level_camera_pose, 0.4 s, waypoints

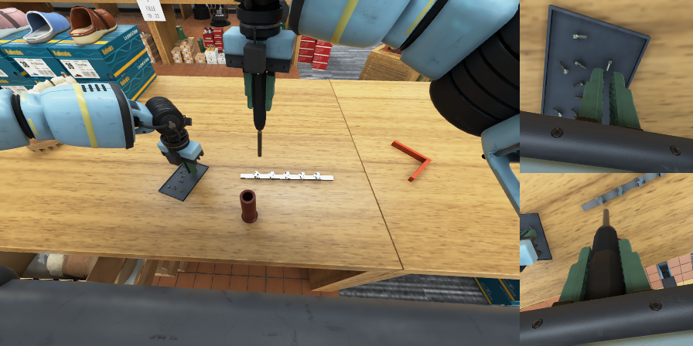R 0 209 347, 0 100 -1, 98 0 -22, 27. L -227 462 362, 0 100 0, 95 0 -32, 9. Base. Camera 1250, 0 80 60, 100 0 0
R500552337500600499598500478027 L443615341500600500595500468009 B500500500

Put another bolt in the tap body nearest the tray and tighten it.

R500552337500600500598500478000 L443619341500600500595500468009 B500499500
